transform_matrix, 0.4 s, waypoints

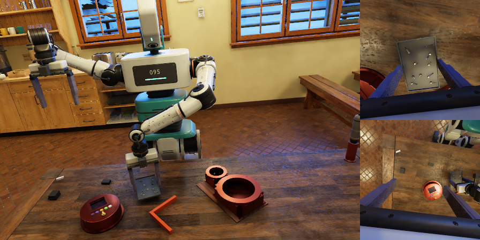R 346 -374 438, 0 0 -100, 0 100 0, 128. L 401 -66 43, 0 0 -100, -29 96 0, 96. Base. Camera 1257 176 718, -91 -7 -40, -3 99 -10
right matrix: -1.000 -0.005 -0.001 0.346 -0.005 1.000 0.004 -0.374 0.001 0.004 -1.000 0.438; gripper: 0.128
left matrix: -0.957 -0.289 0.002 0.401 -0.289 0.957 -0.001 -0.066 -0.002 -0.001 -1.000 0.043; gripper: 0.096
base: 0.000 0.000 0.000

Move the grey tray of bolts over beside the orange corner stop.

right matrix: -1.000 -0.005 0.000 0.345 -0.005 1.000 0.004 -0.374 0.000 0.004 -1.000 0.438
left matrix: -0.957 -0.289 0.004 0.401 -0.289 0.957 -0.002 -0.066 -0.003 -0.003 -1.000 0.040; gripper: 0.086
